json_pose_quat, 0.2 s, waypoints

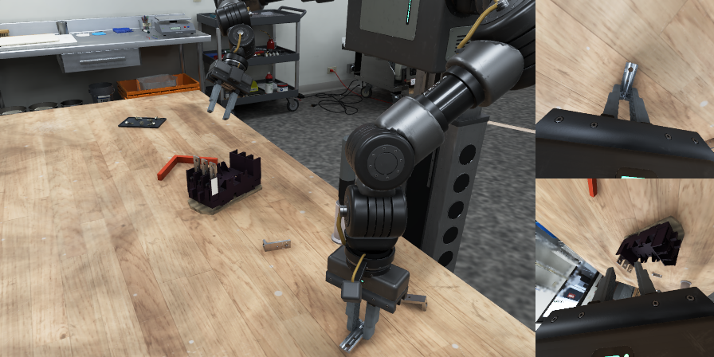R 534 -129 188, 51 47 -72, -84 13 -52, 34. L 531 511 24, 0 0 -100, 43 -90 0, 17. Base. Camera 878 925 540, -37 -82 -44, -91 42 -1
{"right": {"position": [0.534, -0.129, 0.188], "rotation": [0.375, -0.659, 0.652, -0.019], "gripper": 0.034}, "left": {"position": [0.531, 0.511, 0.024], "rotation": [0.001, -0.975, -0.222, 0.000], "gripper": 0.017}, "base": [0.000, 0.000, 0.000]}

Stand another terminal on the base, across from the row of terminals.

{"right": {"position": [0.541, -0.105, 0.190], "rotation": [0.362, -0.627, 0.688, 0.052], "gripper": 0.037}, "left": {"position": [0.533, 0.496, 0.045], "rotation": [-0.010, -0.983, -0.183, -0.013], "gripper": 0.000}}
